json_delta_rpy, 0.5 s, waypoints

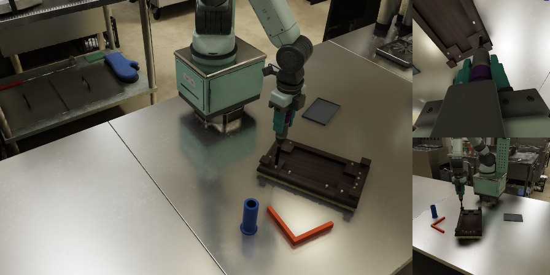R 392 -63 208, -1 1 -100, 17 -99 -1, 33. Camera 972 -709 882, -63 42 -65, 56 83 0

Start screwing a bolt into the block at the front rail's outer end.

{"arm": {"position": {"x": 2.5, "y": -1.1, "z": 13.9}, "rotation": {"roll": 0.6, "pitch": 0.5, "yaw": 0.0}, "grip": 0.25}}
